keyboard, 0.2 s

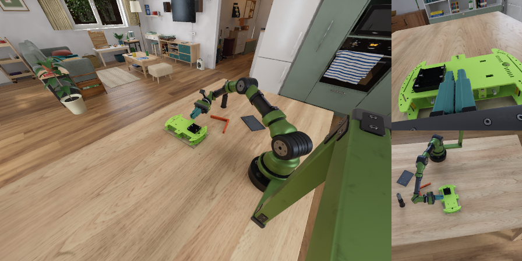R -17 469 648, -61 21 -76, -78 0 62, 6. Camera 553, 0 67 74, 100 0 0

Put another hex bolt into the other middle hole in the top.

> a1 f5 s1 x6
